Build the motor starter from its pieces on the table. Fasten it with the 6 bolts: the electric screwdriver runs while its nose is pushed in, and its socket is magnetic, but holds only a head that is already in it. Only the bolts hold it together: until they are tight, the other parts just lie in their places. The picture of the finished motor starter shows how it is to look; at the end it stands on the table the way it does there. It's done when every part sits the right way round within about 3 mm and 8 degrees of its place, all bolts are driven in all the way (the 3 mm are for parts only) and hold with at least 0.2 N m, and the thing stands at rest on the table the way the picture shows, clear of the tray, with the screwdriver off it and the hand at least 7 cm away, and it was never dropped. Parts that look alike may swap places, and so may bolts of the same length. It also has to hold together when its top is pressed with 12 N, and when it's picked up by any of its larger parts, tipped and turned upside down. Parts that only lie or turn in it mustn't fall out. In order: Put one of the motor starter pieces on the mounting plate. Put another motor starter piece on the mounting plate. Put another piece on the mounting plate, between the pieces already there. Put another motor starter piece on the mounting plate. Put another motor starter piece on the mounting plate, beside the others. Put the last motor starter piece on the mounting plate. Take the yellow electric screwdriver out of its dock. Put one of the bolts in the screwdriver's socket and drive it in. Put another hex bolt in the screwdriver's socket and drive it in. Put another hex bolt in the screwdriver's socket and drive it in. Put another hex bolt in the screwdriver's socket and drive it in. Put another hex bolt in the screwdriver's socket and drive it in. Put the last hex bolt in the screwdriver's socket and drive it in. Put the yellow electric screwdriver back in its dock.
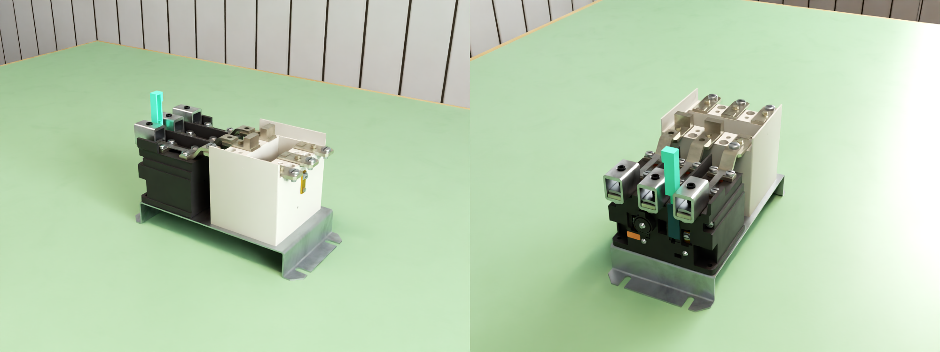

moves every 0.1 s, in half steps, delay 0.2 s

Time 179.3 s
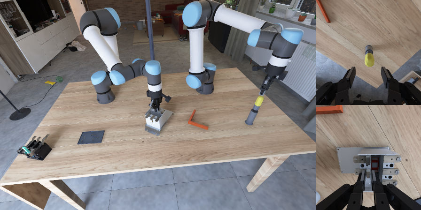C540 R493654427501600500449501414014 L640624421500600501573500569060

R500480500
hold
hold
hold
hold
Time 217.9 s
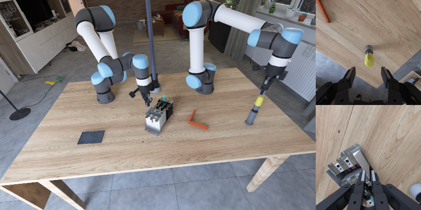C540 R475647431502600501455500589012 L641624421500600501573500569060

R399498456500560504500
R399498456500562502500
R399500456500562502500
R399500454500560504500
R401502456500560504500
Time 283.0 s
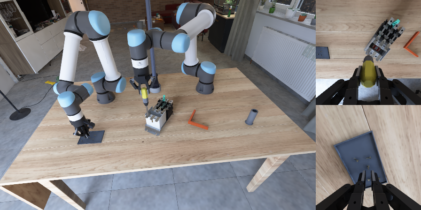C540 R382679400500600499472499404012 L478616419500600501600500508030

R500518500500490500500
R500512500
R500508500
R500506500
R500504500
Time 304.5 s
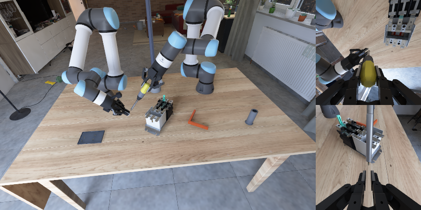C540 R448652419571571505508499400011 L481609421443582497572549451030

L509482491519468463500
L509480487519460457500
L511482483516456453500
L512492481512458455500
L512502481509462461500
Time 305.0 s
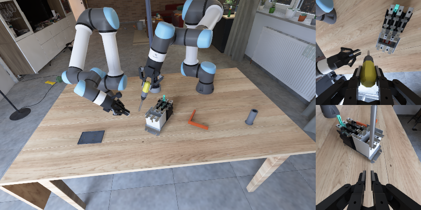C540 R448652419571571505508499400011 L483606419468595499592531477030

L509514485506472472500
L505520490503484484500
L502520494501492492500
L502516498
hold
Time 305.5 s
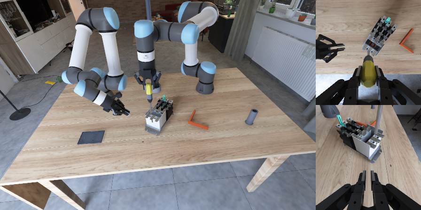C540 R448652419571571505508499400011 L485607415498600501600501507030

L500500500
hold
hold
hold
hold
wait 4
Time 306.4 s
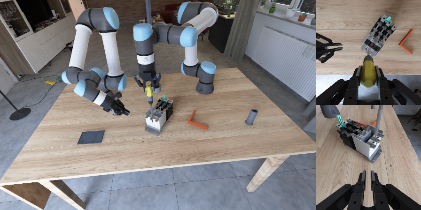C540 R448652419571571505508499400011 L486609415500600501600500508030

hold
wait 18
L500500500
L502504500
L502506500
L500508500
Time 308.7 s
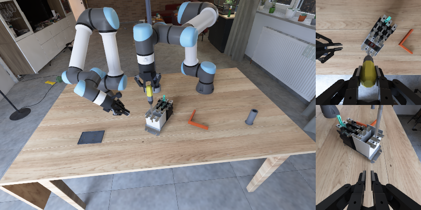C540 R448652419571571505508499400011 L486610415500600501600500508030

L500508500
hold
L500502500
hold
L500500500
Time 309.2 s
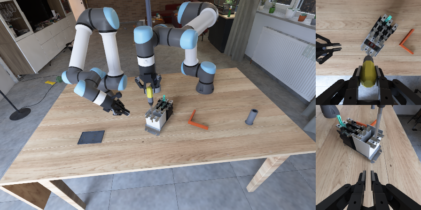C540 R448652419571571505508499400011 L486612415500600501600500508030

L500500500
hold
hold
L500500500
L500502500
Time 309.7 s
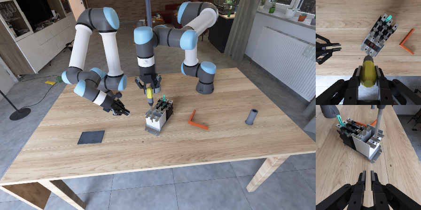C540 R448652419571571505508499400011 L486612415500600501600500508030

hold
hold
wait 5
L500502500
L500508500
L500510500
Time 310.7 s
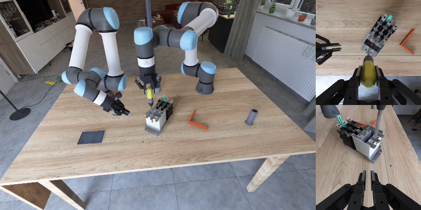C540 R448652419571571505508499400011 L486613415500600501600500508030

L500512500
hold
hold
hold
hold
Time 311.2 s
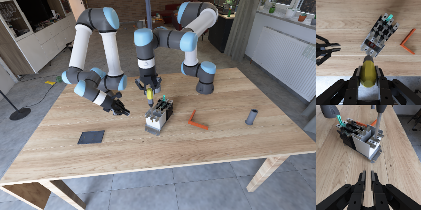C540 R448652419571571505508499400011 L486614415500600501600500508030

hold
hold
hold
L500508500
hold
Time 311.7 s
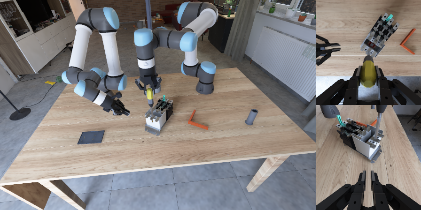C540 R448652419571571505508499400011 L486614415500600501600500508030

L500510500
hold
hold
L500508502
L500510502
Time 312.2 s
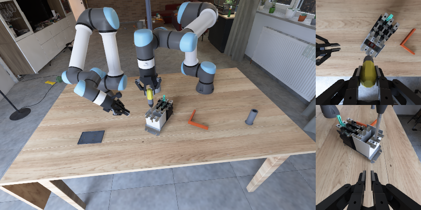C540 R448652419571571505508499400011 L486615415500600501600500508030

R498500498502502500504
R488504495506508504500
R477510492513514511496 L500510500
R461514487521526518500
R445520482528536524500
